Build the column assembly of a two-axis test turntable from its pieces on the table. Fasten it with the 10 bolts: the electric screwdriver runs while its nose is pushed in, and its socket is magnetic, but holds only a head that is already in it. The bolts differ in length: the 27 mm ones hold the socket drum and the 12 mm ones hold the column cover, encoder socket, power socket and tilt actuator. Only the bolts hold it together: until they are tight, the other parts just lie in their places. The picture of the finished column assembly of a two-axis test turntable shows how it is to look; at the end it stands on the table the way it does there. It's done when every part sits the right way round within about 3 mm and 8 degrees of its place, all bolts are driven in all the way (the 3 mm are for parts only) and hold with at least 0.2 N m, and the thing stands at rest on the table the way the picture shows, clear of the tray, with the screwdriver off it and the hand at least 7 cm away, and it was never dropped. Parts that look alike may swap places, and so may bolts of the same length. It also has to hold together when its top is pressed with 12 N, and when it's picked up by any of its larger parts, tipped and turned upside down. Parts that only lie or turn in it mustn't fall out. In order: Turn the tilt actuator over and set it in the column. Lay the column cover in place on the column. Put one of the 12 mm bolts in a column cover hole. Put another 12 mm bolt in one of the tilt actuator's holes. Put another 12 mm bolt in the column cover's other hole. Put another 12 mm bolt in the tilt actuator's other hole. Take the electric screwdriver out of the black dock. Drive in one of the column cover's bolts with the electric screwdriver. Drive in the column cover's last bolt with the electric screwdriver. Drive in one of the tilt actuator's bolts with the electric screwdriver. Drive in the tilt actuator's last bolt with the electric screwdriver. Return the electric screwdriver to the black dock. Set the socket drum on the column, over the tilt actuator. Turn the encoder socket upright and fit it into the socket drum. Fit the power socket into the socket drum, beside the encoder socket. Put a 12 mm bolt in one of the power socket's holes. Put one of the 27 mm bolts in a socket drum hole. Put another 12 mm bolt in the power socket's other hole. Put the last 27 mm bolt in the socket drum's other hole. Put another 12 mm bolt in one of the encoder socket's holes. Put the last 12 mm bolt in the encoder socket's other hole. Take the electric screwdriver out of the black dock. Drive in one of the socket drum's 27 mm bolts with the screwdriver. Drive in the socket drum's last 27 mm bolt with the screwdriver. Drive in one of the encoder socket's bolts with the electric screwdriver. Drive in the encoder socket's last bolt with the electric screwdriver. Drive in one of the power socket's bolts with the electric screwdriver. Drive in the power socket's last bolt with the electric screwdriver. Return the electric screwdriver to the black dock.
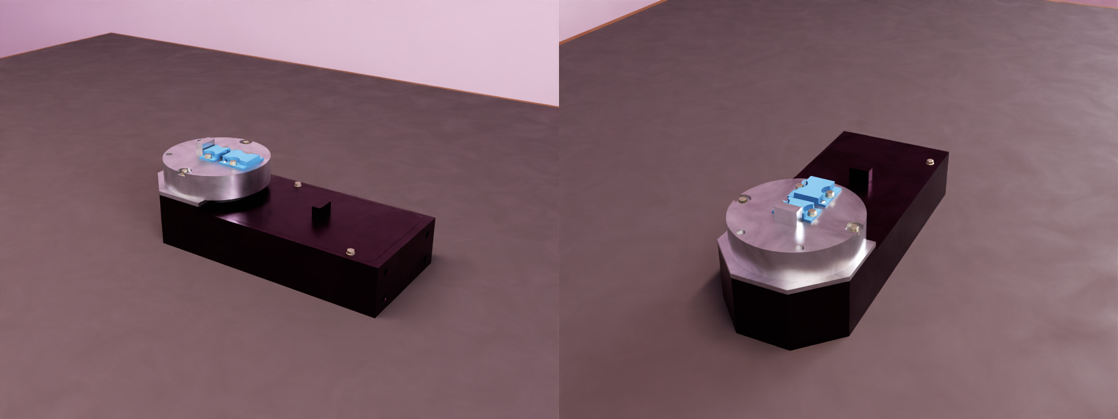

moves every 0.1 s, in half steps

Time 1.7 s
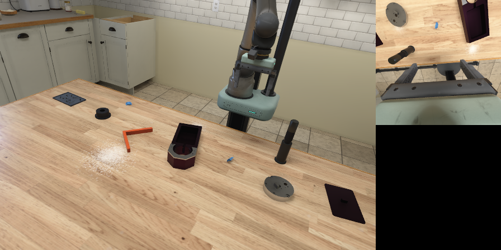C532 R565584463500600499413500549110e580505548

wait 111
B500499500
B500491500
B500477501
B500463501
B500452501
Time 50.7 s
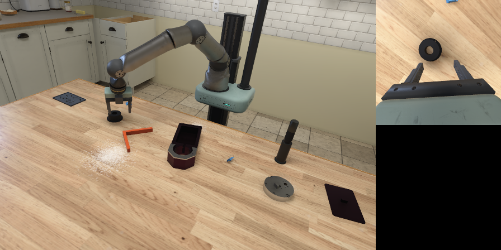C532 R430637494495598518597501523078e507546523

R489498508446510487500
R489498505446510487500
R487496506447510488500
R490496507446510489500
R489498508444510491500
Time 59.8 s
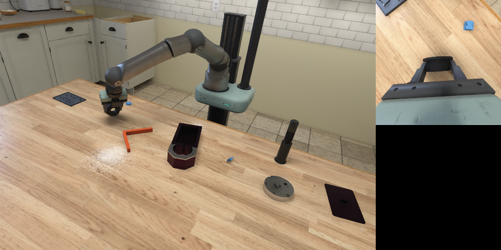C532 R420640502476586544590502544059e508556516

R500508500530490515500
R500512500529492516500
R500512500526492516500
R500510500518494512500
R498506501510496507500
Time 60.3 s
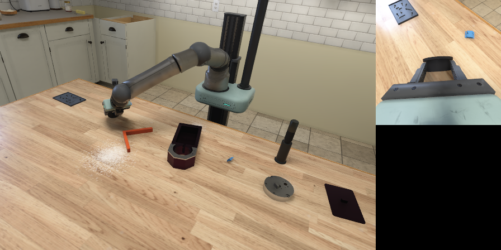C532 R421644502463571560586503551059e515567507

hold
hold
hold
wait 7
R500502497
R500504497
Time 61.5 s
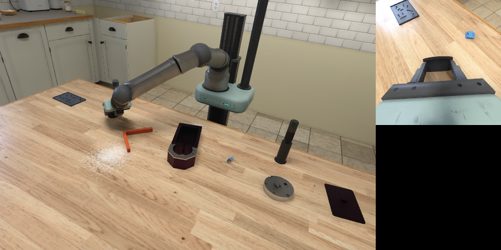C532 R421644502462570560586503551059e516568507

R502504499
R502506499
R503508498503500500500
R502508499
R502506499
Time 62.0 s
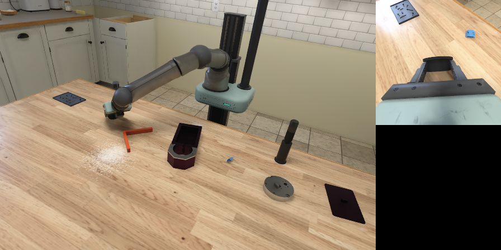C532 R421645501461568562586503551059e516570506

R500500500
hold
hold
hold
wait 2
R500500500500500500537
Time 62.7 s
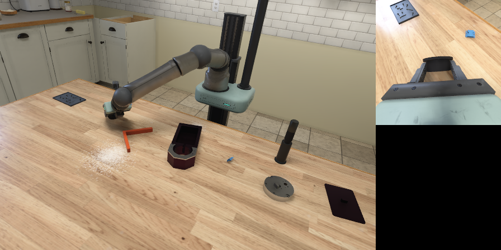C532 R421645501462569561586502551059e516570506

hold
hold
hold
hold
hold
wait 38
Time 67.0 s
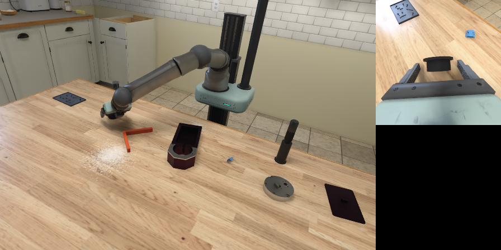C532 R421645501462569561586502551096e516570506

R500500500499500498500
R501498502496500498500
R500494503493500497500
R500494503486500490500
R496494505477500485500
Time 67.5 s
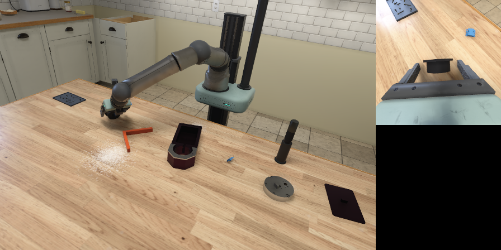C532 R421644502466576555586502551096e515566508

R494498509468500479500
R496504508460500475500
R496504508456500472500
R496502508453500472500
R496502508455500471500
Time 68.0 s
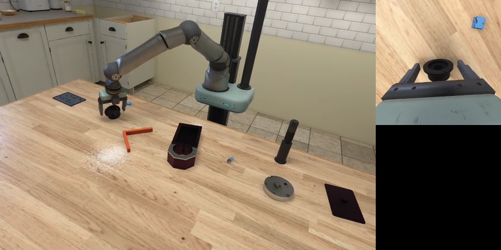C532 R419643504487597520586501550096e502550524

R496500505455500471500
R495500503455500471500
R496498505455500471500
R495496506452500470500
R497494510452500470500
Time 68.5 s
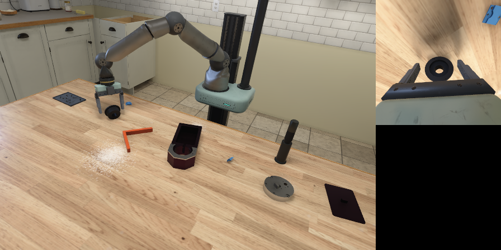C532 R418642506514596477586500551096e486545545

R495494511455500471500
R494494509455500471500
R494494509454500469500
R494492509454500469500
R494492509455500471500
